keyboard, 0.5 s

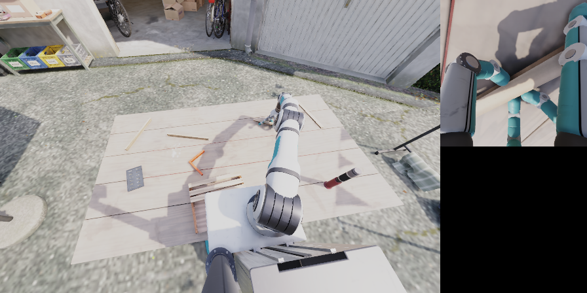R 414 887 755, 0 100 -1, 32 1 95, 23, tips 0 -22 132, 100 -32 140, 10 16 132, -10 16 132, -103 -34 137. Base. Head -8 58. Camera 1655, 0 85 53, 100 0 0

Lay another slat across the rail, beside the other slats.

> a1 r34 x15 index -2 0 0 middle 0 -2 0 little 10 3 6
